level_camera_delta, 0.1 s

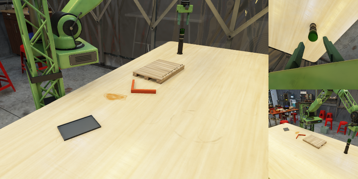R 381 268 1651, -1 100 0, -97 -1 -23, 60. Base. Camera 506, 0 45 89, 100 0 0

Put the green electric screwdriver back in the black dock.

done
